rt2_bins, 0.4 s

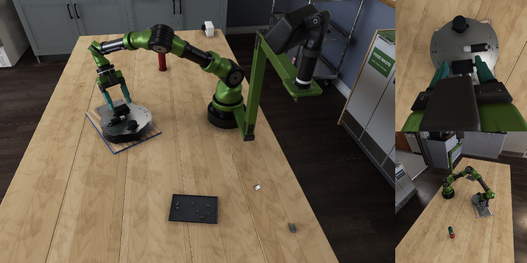R 441 -9 108, -27 44 -85, 85 52 0, 64. Camera 250 957 765, -9 -75 -65, -99 13 0

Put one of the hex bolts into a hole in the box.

0 118 149 129 124 125 179 189
